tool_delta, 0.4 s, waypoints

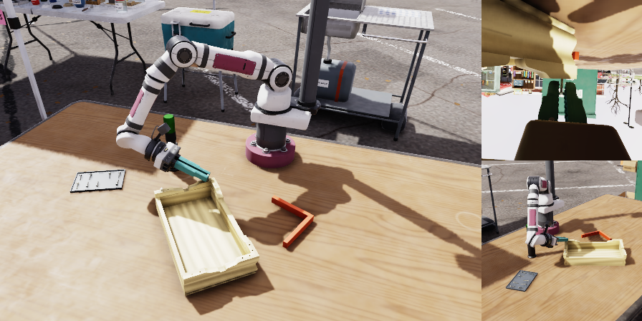R -90 611 825, 90 35 -26, 29 -3 96, 6. Camera 688, 1 56 83, 100 -2 0

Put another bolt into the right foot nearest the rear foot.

R500500500500500500515
